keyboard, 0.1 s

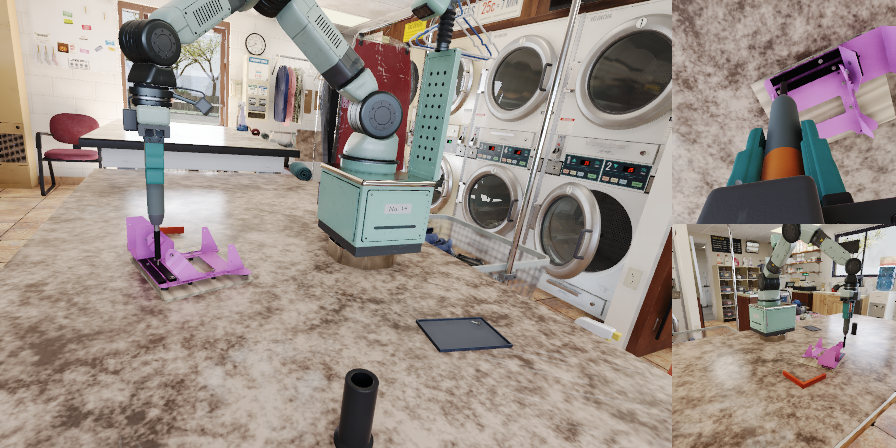R -323 139 677, -1 100 0, -47 0 88, 30. Camera 371, 3 28 96, 99 -10 0

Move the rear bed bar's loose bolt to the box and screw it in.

> a1 r12 w3 x30
